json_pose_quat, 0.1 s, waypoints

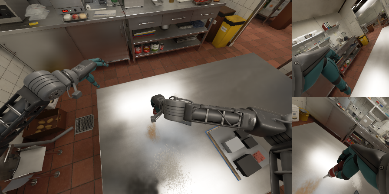R 469 -44 945, 1 0 -100, 93 37 0, 27, tips 14 24 124, 24 64 125, 7 68 125, -10 43 56. L 567 243 1104, 43 -17 -88, -83 30 -47, 96, tips 15 12 123, 21 -106 124, 4 -106 125, -13 -107 122. Base. Head 3 59. Camera 228 3 1472, 51 2 -86, 4 -100 0
{"right": {"position": [0.469, -0.044, 0.945], "rotation": [0.004, 0.563, 0.827, -0.001], "gripper": 0.027, "thumb": [0.014, 0.024, 0.124], "index": [0.024, 0.064, 0.125], "middle": [0.007, 0.068, 0.125], "ring": [-0.010, 0.043, 0.056]}, "left": {"position": [0.567, 0.243, 1.104], "rotation": [0.132, -0.556, 0.795, -0.202], "gripper": 0.096, "thumb": [0.015, 0.012, 0.123], "index": [0.021, -0.106, 0.124], "middle": [0.004, -0.106, 0.125], "ring": [-0.013, -0.107, 0.122]}, "base": [0.000, 0.000, 0.000], "head": [0.044, 1.031]}

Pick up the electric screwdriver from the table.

{"right": {"position": [0.470, -0.043, 0.946], "rotation": [0.009, 0.563, 0.827, -0.004], "gripper": 0.013, "thumb": [0.015, 0.035, 0.122], "index": [0.023, 0.062, 0.125], "middle": [0.006, 0.060, 0.123], "ring": [-0.010, 0.041, 0.057]}, "left": {"position": [0.567, 0.244, 1.103], "rotation": [0.132, -0.553, 0.798, -0.201], "ring": [-0.013, -0.107, 0.121]}, "base": [0.000, 0.000, 0.001], "head": [0.050, 1.033]}
